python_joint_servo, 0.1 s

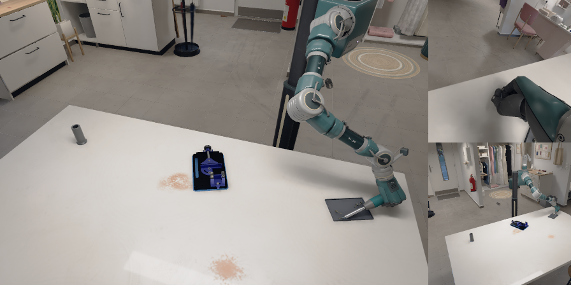R joints 36 57 -68 87 35 -38 74, 535 -281 7, -2 27 -96, 93 -34 -12, 0, tips 35 65 102, 20 40 66, 5 36 69, -9 30 66, -21 29 66. Torso joints 773. Base. Camera 549 -1209 886, -55 51 -66, 68 73 0
arm.servo_j([0.621, 0.993, -1.190, 1.520, 0.619, -0.664, 1.297])
arm.gripper.move(0.000)
arm.move_thumb(0.035, 0.065, 0.102)
arm.move_index(0.020, 0.040, 0.066)
arm.move_middle(0.005, 0.036, 0.069)
arm.move_ring(-0.009, 0.030, 0.066)
arm.move_little(-0.021, 0.029, 0.066)
torso.move(0.773)
base.move(0.000, 0.000, 0.000)

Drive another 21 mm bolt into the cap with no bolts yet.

arm.servo_j([0.622, 0.994, -1.189, 1.522, 0.618, -0.666, 1.297])
arm.move_thumb(0.034, 0.066, 0.101)
arm.move_index(0.020, 0.045, 0.057)
arm.move_middle(0.005, 0.043, 0.056)
arm.move_ring(-0.010, 0.043, 0.053)
arm.move_little(-0.022, 0.039, 0.047)
